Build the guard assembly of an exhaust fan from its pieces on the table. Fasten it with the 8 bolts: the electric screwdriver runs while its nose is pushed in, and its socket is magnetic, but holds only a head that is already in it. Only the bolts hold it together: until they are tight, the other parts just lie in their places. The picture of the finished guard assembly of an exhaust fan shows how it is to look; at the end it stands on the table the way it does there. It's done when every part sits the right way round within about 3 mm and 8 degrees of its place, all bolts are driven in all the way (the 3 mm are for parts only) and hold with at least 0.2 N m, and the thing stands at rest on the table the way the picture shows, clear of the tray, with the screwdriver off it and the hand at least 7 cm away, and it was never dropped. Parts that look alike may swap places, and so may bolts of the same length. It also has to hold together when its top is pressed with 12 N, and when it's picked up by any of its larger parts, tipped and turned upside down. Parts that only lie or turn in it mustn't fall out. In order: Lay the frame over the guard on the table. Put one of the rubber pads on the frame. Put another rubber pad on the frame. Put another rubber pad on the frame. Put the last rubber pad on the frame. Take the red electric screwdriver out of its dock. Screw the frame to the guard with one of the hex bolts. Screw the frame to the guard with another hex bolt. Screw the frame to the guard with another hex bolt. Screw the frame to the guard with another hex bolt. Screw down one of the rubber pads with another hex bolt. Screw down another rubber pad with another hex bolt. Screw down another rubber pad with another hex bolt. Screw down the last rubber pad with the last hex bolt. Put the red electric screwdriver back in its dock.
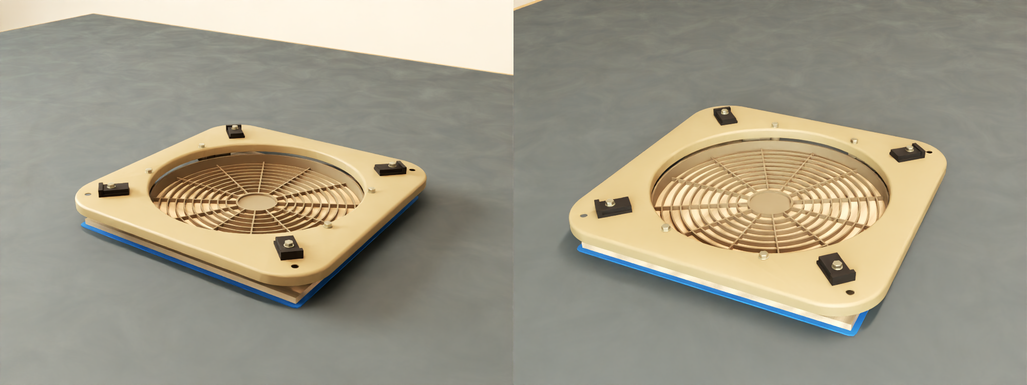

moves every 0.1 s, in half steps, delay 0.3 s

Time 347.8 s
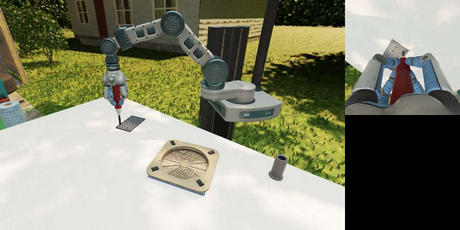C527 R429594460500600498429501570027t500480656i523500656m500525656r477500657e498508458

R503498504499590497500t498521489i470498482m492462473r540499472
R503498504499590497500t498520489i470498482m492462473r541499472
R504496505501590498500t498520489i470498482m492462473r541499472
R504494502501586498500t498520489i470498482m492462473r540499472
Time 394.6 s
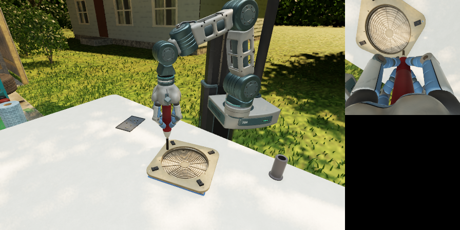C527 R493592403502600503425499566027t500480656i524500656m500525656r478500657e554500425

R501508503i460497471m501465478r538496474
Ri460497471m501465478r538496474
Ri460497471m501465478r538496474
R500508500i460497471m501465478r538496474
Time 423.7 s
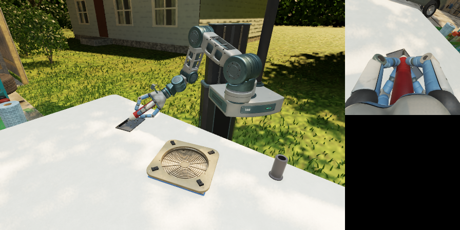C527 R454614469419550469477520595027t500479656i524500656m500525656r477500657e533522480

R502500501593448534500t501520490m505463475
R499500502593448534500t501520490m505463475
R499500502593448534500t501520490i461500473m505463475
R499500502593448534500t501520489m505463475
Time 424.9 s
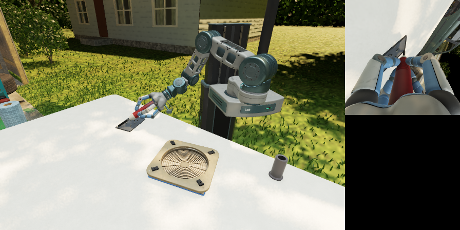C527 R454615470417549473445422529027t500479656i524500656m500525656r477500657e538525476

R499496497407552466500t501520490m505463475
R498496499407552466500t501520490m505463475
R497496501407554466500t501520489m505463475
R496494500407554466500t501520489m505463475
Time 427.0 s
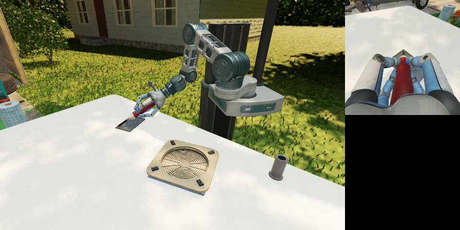C527 R453613469419550468507562578027t500479656i524500656m500525656r477500657e525519489

R512482504503500495500t501520489m505463475
R507466499510500481500t501520489m505463475
R490452490518500462500t501520489m505463475
R466440479526500446500t501520489i461500472m505463475
R450430475530502439500t501520489m505463475
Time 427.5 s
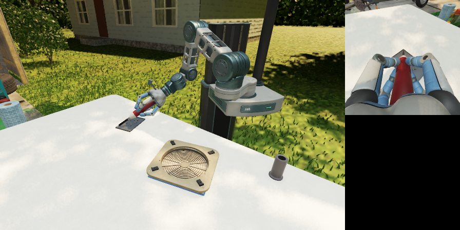C527 R454610470422555469511559580027t500479656i524500656m500525656r477500657e526512485

R438428476530502435500t501520490i460500472m505463475
R431434477528504434500t501520489i460500471m505463475
R425446478525504436500t501520489m505463475
R425462478518502441500t501520489m505463475
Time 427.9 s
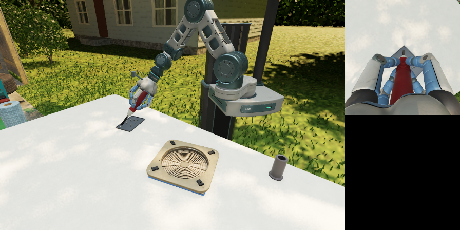C527 R446599465453586483530534589027t500479656i524500656m500525656r477500657e524493458

R434476483513502450500t501520489m505463475
R449486489509502462500t501520489i460500472m505463475
R471490491505500478500t501520489m505463475
R489494494502500492500t501520489i461500472m505463475
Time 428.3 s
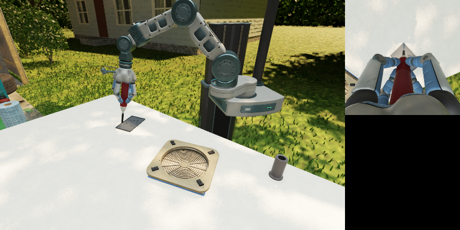C527 R433591462493600496540506591027t500479656i524500656m500525656r477500657e504501454

R498496499t501520489m505463475
Rt501520489m505463475
Rt501520490i460500472m505463476
Rt501520490m505463476
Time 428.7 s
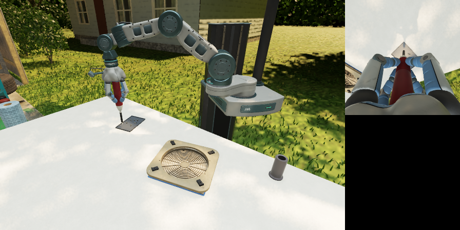C527 R429590460503600498541500591027t500479656i524500656m500525656r477500657e497507454

Rt501520490m505463476
Rt501520489m505463475
Rt501520489m505463476
Rt501520489m505463476
Rt501520489m505463476
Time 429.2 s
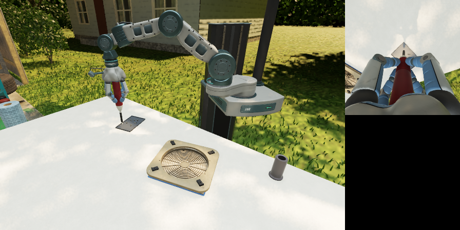C527 R429590461503600498541500591027t500479656i524500656m500525656r477500657e497507454

Rt501520489m505463475
Rt501520489m505463475
Rt501520489m505463476
Rt501520489m505463476
Rt501520489m505463476
Rt501520489m505463476
Rt501520489m505463476r538499474
Rt501520489m505463476r538499474
R506492494t501520489i461500472m505463476r538499474
R519482481t501520489m505463476r538499474
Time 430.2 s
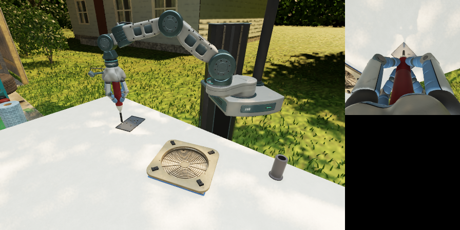C527 R429590461503600498541500591027t500479656i524500656m500525656r477500657e497507454

R535472464500496500500t501520489m505463476r538499474
R552464449500488500500t501520490i460500472m505463476r538499474
R563466441500474500500t501520490m505463476r538499474
R569476439500452500500t501520489m505463476r538499474
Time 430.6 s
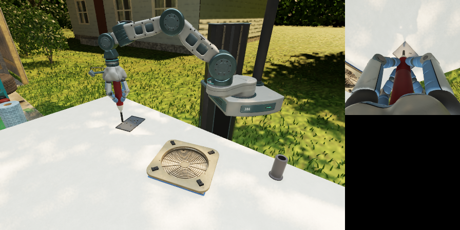C527 R433588457503600498540500592027t500479656i524500656m500525656r477500657e500504451

R572488441498432499500t501520489m505463476r538499474
R568494445497422501500t501520489m505463476r538499474
R562492451499420502500t501520489i461500472m505463476r538499474
R558490451499418502500t501520489m505463476r538499474
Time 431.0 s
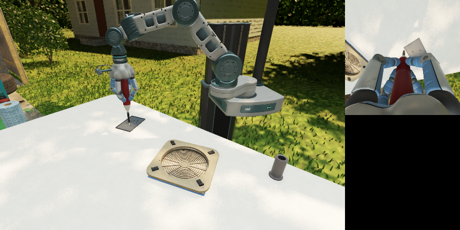C527 R446583445503600499509501600027t500479656i524500656m500525656r477500657e513495443

R555490452499418502500t501520489m505463476r538499474
R555494452499418502500t501520489i460500472m505463476r538499474
R557496453500418500500t501520489m505463476r538499474
R559498452500418500500t501520489m505463476r538499474
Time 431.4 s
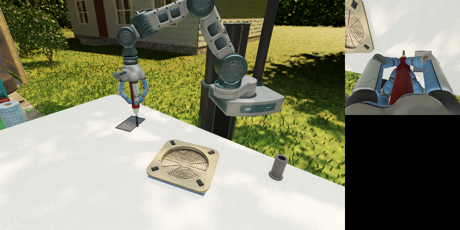C527 R459582434501600499452502588027t500479656i524500656m500525656r477500657e524489438

R560500450499418502500t501520489m505463476r538499474
R556500450499418502500t501520489i461500472m505463476
R554498449500416500500t501520489m505463476r538499473
R554498449500418500500t501520489m505463476r538499473
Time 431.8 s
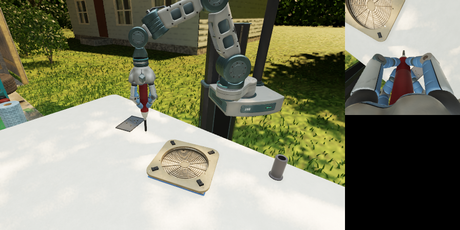C527 R471582424500600499411501546027t500479656i524500656m500525656r477500657e535485434

R554496445499418502500t501520489m505464476r538499474
R551496446499418502500t501520489m505464476r538499474
R549496447501418503500t501520489m505464476r538499473
R550498449501418503500t501520489m505464476r538499473
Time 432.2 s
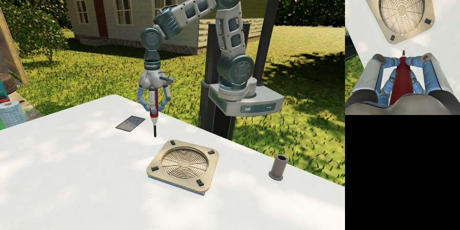C527 R482582414500600499401500488027t500479656i524500656m500525656r477500657e543483431

R552496449499418502500t501520489m505464476r538499473
R553494447500418500500t501520489m505464476r538499473
R554494445502418501500t501520489m505464476r538499473
R555496443501418503500t501520489m505464476r538499473
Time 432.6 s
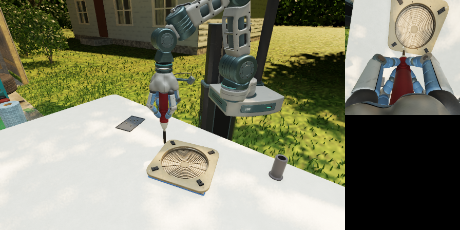C527 R493582403499600498425498434027t500479656i524500656m500525656r477500657e551481429

R555498443501418503500t501520489m505464476r538499473
R557498444501420503500t501520489m505464476r538499473
R556496441501420503500t501520489m505464476r538499473
R557498440501418503500t501521489m505464476r538499473
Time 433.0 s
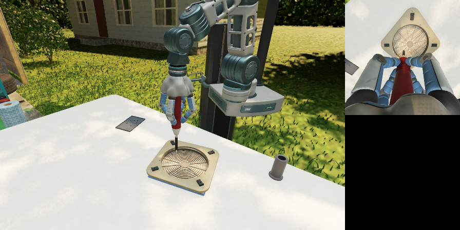C527 R504582391498600499475498403027t500479656i524500656m500525656r477500657e557481427

R556502441501418503500t501521489m505464476r538499473
R553504442501420503500t501520489m505464476r538499473
R551504448502426501500t501520489m505464476r538499473
R541504456500438500500t501521489m505464476r538499473
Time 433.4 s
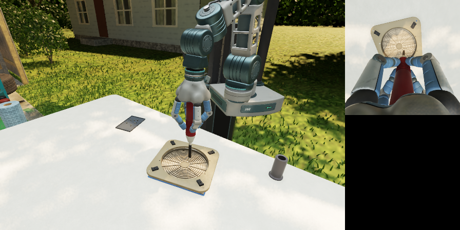C527 R516582379497600498533499406027t500479656i524500656m500525656r477500657e561481425

R530506469500454500500t501521489i461499472m505464476r538499473
R518508483499472502500t501521489m505464476r538499473
R511510492499484502500t501521489m505464476r538499473
R503508499t501521489i460499472m505464476r538499473
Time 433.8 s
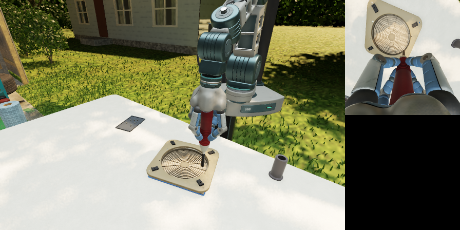C527 R524584370497600498571500430027t500479656i524500656m500525656r477500657e561481422

R499506502t501521489m505464476r538499473
R499504502t501521489m505464476r538499473
Rt501521489i461499473m505464477r538499474
R501498503t501521489i461499473m505464477r538499474
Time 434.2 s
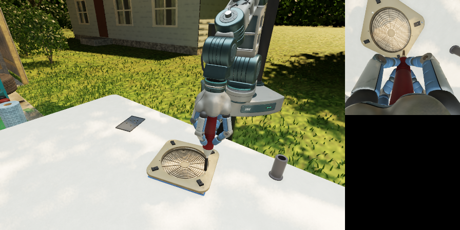C527 R525586369497600497576501435027t500479656i524500656m500525656r477500657e561481421

Rt501521489i461499472m505464476r538499473
Rt501521489i460499472m505464476r538499473
Rt501521489i460499472m505464476r538499473
Rt501521489i461499473m505464477r538499473
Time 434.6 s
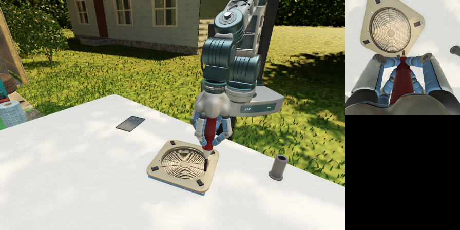C527 R525587369497600497576501435027t500479656i524500656m500525656r477500657e561481421

Rt501521489i461499473m505464477r538499473
Rt501521489i461499473m505464477r538499473
Rt501521489i460499472m505464477r538499473
Rt501521489i460499472m505464477r538499473
Rt501521489i461499473m505464477r538499473
Rt501521489i461499473m505464477r538499473
Rt501521489i461499473m505464477r538499473
Rt501521489i460499472m505464477r538499473
Rt501521489i460499472m505464477r538499473
Rt501521489i461499473m505464477r538499473
Rt501521489i461499473m505464477r538499473
R500498500t501521489i461499473m505464477r538499473
R501502498t501521489i460499472m505464477r538499473
R503504499t501521489i460499472m505464477r538499473
R503502499t501521489i461499473m505464477r538499473
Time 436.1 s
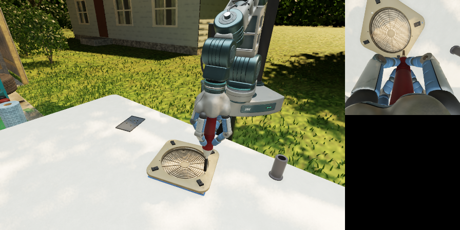C527 R525587369497600497576501435027t500479656i524500656m500525656r477500657e561481420

R501500498t501521489i461499473m505464477r538499473
R499502497t501521489i461499473m505464477r538499473
R498504499t501521489i461499472m505464477r538499473
R500502500t501521489i461499473m505464477r538499473
